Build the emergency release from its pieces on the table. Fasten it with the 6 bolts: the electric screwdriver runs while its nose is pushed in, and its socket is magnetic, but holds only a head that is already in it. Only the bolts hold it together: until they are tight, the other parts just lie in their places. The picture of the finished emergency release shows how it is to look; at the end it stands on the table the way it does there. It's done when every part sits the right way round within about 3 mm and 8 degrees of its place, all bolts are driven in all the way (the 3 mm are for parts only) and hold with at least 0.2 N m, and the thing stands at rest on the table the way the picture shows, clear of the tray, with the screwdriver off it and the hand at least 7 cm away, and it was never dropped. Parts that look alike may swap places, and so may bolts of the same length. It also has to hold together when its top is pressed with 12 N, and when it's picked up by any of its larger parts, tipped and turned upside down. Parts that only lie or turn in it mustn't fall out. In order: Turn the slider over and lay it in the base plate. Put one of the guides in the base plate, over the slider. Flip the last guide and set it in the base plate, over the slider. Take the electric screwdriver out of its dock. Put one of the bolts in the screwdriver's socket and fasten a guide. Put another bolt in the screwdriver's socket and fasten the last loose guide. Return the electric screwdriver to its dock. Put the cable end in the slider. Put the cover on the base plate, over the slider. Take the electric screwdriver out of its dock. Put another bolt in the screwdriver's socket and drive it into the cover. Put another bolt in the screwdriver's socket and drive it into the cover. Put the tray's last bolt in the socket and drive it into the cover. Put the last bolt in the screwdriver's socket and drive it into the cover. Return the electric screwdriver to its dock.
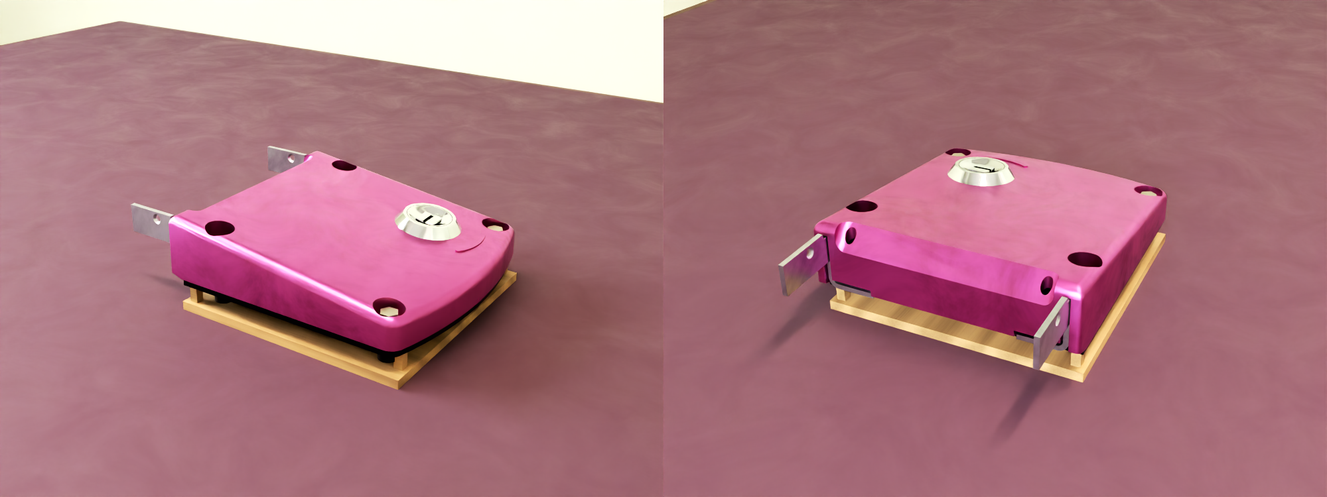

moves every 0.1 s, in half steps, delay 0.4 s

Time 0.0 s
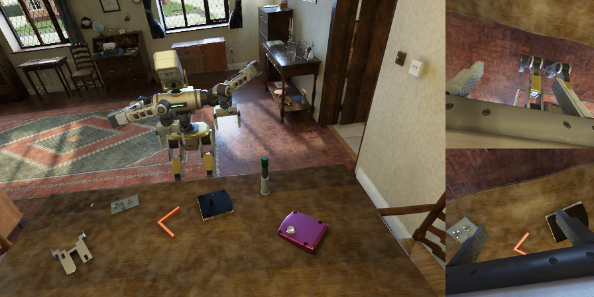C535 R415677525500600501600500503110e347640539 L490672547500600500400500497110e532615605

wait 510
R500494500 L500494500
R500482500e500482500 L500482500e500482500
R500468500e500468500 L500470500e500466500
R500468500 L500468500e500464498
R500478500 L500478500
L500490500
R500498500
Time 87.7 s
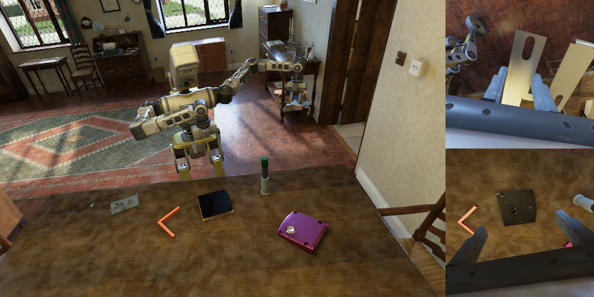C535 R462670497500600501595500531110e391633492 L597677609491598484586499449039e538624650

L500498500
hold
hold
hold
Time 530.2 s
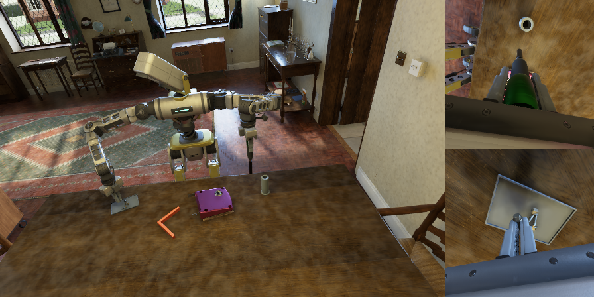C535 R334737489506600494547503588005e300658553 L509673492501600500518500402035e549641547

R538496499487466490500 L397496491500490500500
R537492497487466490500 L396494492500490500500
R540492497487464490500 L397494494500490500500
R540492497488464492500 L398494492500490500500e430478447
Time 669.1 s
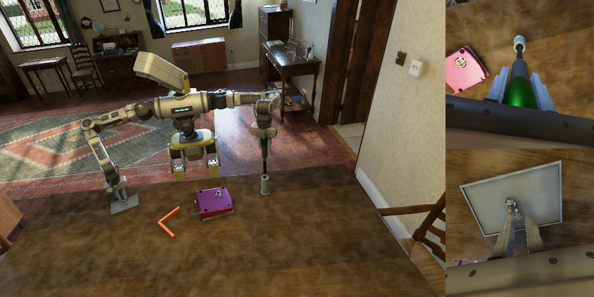C535 R333742497500600501408500461019e300653550 L532676494500600500591500459034e554641560

hold
R500500500
hold
hold
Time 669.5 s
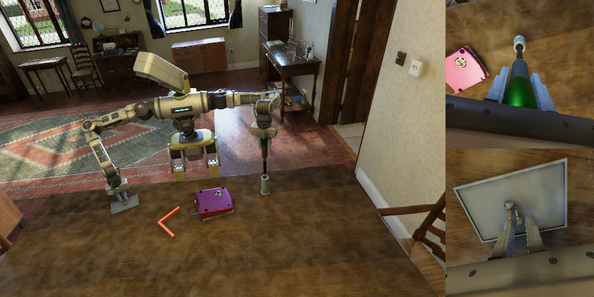C535 R334746497500600501408500462019e301654549 L532676494500600500591500459034e554641560

R500502500
R500504500
hold
R500504500
hold
R500502500
R500502500
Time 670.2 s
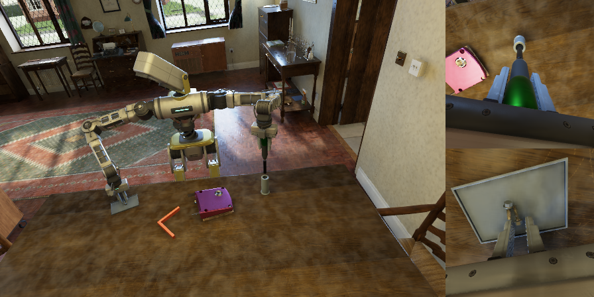C535 R334746497500600501408500462019e301654549 L532676494500600500591500459034e554641560

R500504500
hold
R500506500
R500500500
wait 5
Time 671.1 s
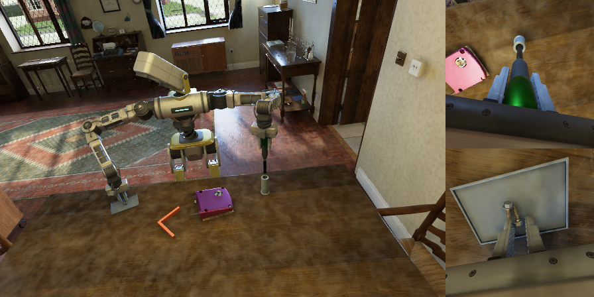C535 R334747497500600501408500462019e301654549 L532676494500600500591500459034e554641560

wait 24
R498500501
hold
hold
hold
hold
hold
R500500500500500500495
hold
R500500500500500500495
hold
hold
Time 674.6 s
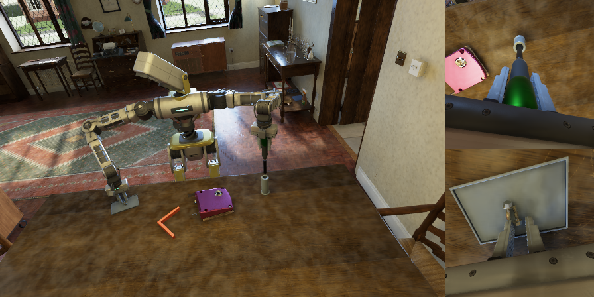C535 R333747497500600501408500462018e301654549 L532676494500600500591500459034e554641560

hold
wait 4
R497498497
R491496492
R481494487
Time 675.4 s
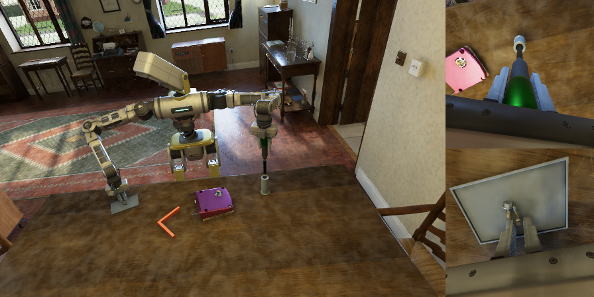C535 R333747497500600501408500462014e301654549 L532676494500600500591500459034e554641560

R473496484
R476498484
R482504489
R489506494
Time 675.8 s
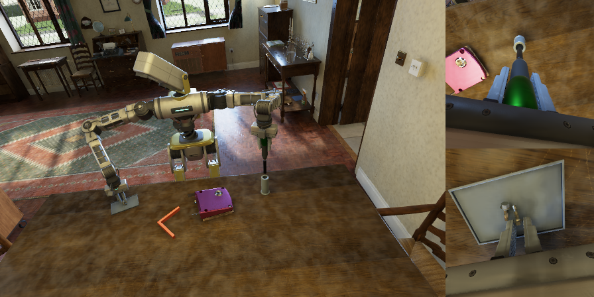C535 R331746495500600501408500462014e301654549 L532676494500600500591500459034e554641560

hold
hold
R500500500
hold
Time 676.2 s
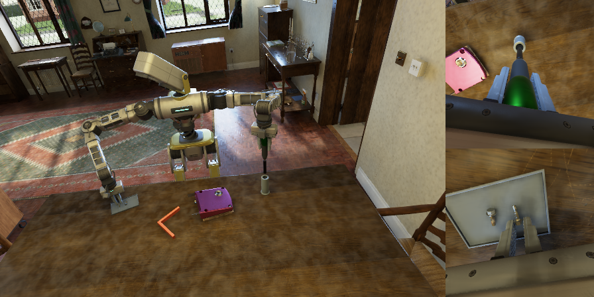C535 R327746493500600501408500462014e301654549 L532676494500600500591500459034e554641560

R500500500500500500514
R500500500500500500503
hold
hold
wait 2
